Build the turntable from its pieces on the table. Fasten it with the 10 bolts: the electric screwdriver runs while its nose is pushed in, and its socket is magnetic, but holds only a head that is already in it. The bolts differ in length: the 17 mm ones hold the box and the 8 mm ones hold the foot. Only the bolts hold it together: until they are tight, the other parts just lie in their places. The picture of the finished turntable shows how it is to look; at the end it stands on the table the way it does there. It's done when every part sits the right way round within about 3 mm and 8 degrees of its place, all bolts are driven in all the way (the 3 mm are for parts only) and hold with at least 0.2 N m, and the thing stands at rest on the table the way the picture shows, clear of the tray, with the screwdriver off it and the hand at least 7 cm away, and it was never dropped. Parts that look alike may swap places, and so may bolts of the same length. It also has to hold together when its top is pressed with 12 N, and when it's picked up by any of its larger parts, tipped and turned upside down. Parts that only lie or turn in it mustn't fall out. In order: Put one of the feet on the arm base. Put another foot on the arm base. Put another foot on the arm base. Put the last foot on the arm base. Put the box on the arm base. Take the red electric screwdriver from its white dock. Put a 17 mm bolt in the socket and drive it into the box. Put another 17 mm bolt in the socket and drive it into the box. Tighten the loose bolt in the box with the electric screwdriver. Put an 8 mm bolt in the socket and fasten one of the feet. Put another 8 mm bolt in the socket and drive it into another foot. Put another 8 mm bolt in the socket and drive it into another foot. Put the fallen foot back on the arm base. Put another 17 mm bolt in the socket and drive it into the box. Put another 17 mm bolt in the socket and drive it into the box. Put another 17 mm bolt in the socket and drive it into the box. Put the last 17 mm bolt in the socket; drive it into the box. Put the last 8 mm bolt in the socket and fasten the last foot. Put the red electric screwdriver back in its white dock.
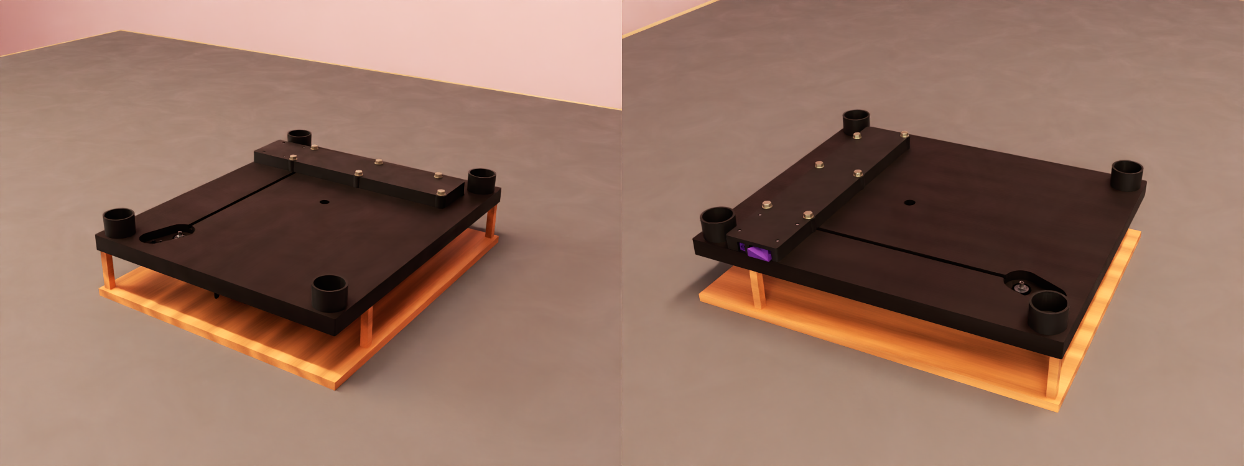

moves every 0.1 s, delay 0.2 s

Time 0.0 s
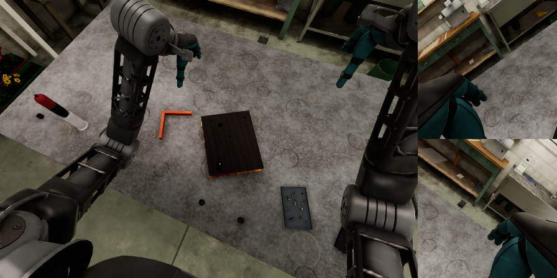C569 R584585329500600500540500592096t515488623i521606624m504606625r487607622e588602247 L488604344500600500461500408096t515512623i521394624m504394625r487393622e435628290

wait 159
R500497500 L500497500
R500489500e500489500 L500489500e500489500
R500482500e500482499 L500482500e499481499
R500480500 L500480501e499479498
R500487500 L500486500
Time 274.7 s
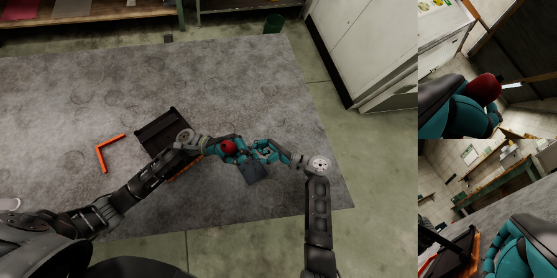C569 R539660297408534479475493597000t518541605i519554607m507545563r490543555e571642196 L523611275551478417434551446000t535439604i520464571m505466570r491469564e417646243

hold
Lr499490491
Ri501495497
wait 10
Li502490485
hold
hold
hold
hold
Lm500491488
Li502489486
hold
hold
hold
hold
hold
hold
R500500500499500500500
R499499500497497500500
R499497500496493499500
R499496500494489498500
R499496500492487497500
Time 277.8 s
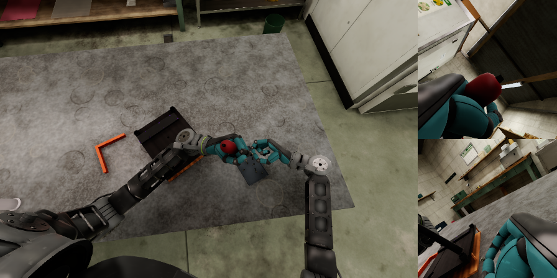C569 R539660296408534478475494597000t518541605i519554607m507545563r490543555e572642197 L523611275551478417434551445000t535439604i520465571m505465570r491469564e417646243

R498497499491486497500
R498497499491486498500 Lm501491488
R498497499491486498500
R498496500491486497500 Li501489486
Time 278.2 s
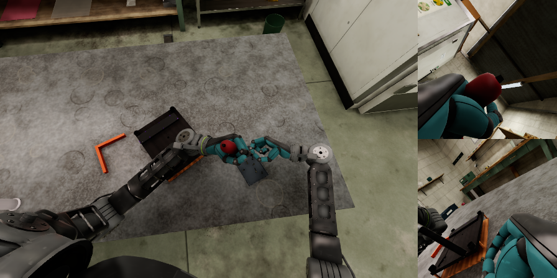C569 R538658295416533458457506590000t518541605i519554607m507545563r490543555e576638206 L523611275551478417434551445000t535439604i520465571m505465570r491469564e417646243

R497496500491486497500
R497497500491486497500
R498498499491486497500
R498497500492486498500
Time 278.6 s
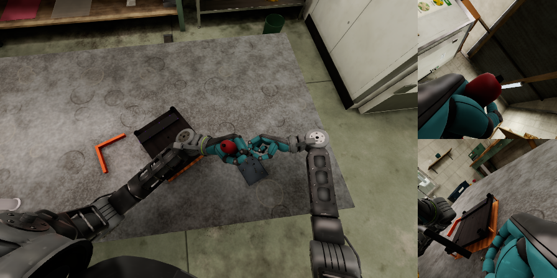C569 R538656294428528437440519578000t518541605i519554607m507545563r490543555e577633218 L523611275551478417434551445000t535439604i519465571m506465570r491469564e417646243

R498497499493488498500e500485522 Li502489486
R498498499495492498500
R501499499497496499500
Lm500491488
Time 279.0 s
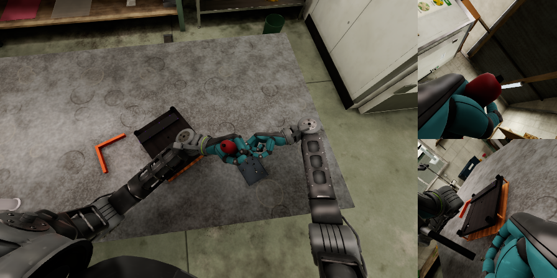C569 R537655293443522421427530561000t518541605i519554607m507545563r490543555e577626229 L523611275551478417434551445000t535439604i519465571m506465570r491469564e417646243

hold
hold
hold
hold
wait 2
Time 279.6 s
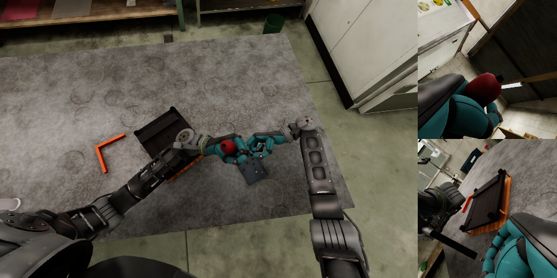C569 R538655293446520418425532558000t518541605i519554607m507545563r490543555e577625231 L523611275551478417434551446000t535439604i520465571m506465570r491469564e417646243

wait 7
Lr499489492
hold
Lm500492487
Lr499490491
hold
hold
hold
Rt500504497
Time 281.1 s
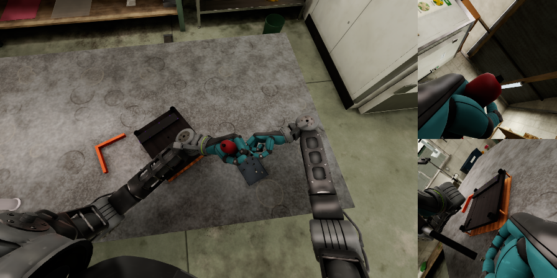C569 R538655293446520418425532558000t518541605i519554607m507545563r490543555e577625231 L523611275551478417434551445000t535439604i520465571m505465570r491468564e417646243

hold
hold
hold
hold
R500497501500500499500e505497500 Lr499490490
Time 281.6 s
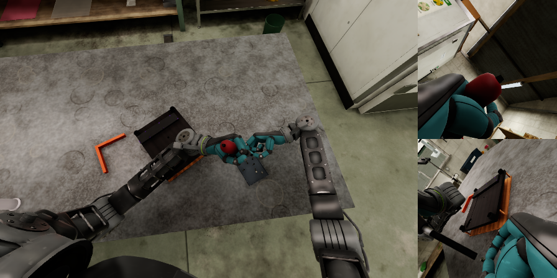C569 R538655293446520418425532558000t518541605i519554607m507545563r490543555e577625231 L523611275551478417434551446000t535439604i520465571m505465570r491468564e417646243

R501494501500500498500
R501495501
R499497500e505497500
R498498500
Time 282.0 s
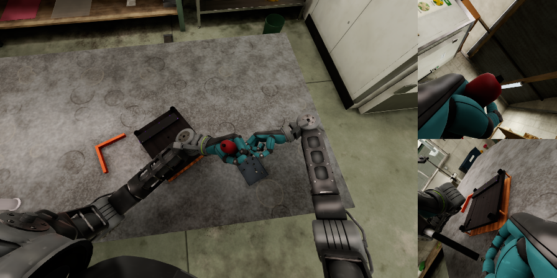C569 R538653293446521419426534558000t518541605i519554607m507545563r490543555e578624230 L523611275551478417434551445000t535439604i520465571m505466570r491468564e417646243

hold
R500499500 Lr500490491
hold
hold
hold
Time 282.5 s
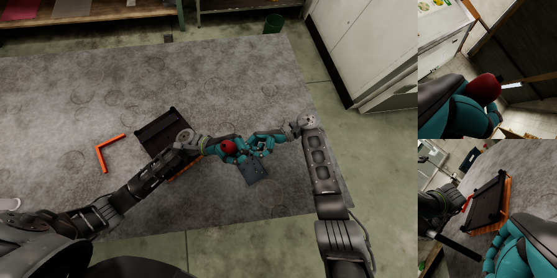C569 R537652293446521418426534558000t518541605i519554607m507545563r490543555e579624230 L523611275551478417434551445000t535439604i520465571m505466570r491468564e417646243

R499499500
R499498500
R499498501
hold
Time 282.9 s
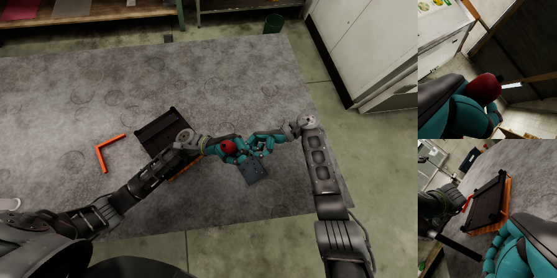C569 R537652293446521418426534558000t517541605i519554607m507545563r490543555e579624230 L523611275551478417434552446000t535439604i520465571m505466570r491468564e417646243

Li502489487r499490491
hold
R500499499
R500498499
R499499500
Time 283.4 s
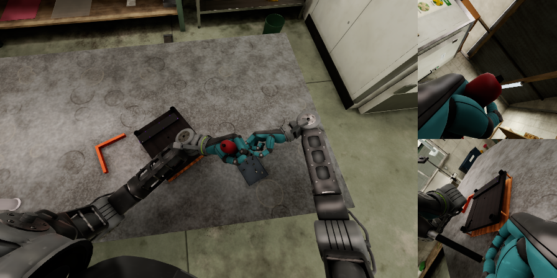C569 R537652293446521418426534558000t517541605i519554607m507545563r490543555e579624230 L523611275552479417434552446000t535439604i520464571m505465570r491468564e417646243

R497501501t501505498
R499500500 Li502489486
R502499498
R501499499
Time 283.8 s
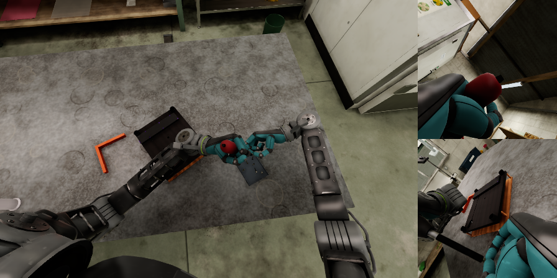C569 R537652293446521419426534558000t517541605i519554607m507545563r490543555e579624230 L523611275552479417434552446000t535439604i520464571m505465570r491468564e417646243

R498500500 Lm501491488r499490490
R498500500
R501499498
R501499499
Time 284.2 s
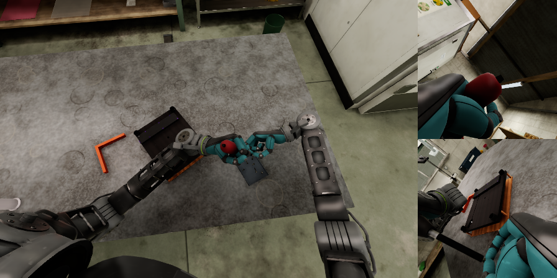C569 R537652293446521419426534558000t517541605i519554607m507545563r490543555e579624230 L523611275552479417434552445000t535439604i520464571m506465570r491468564e417646243

R499500501
R498499501
R500498499 Li501489486
R500499499
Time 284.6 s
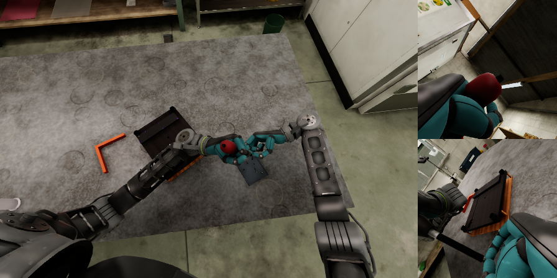C569 R537652292446521418426534558000t517541605i519554607m507545563r490543555e579624230 L523611275552478417434552445000t535439604i520464571m506465570r491468564e417646243

R497501501
R497501501 Lm500492487
R499499500t501504498
hold
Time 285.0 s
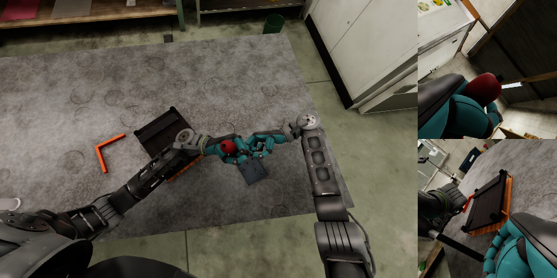C569 R537652292446521418426534558000t517541605i519554607m507545563r490543555e579624230 L523611275552478417434552445000t535439604i519464571m506465570r491468564e417646243

hold
R501500500
hold
hold
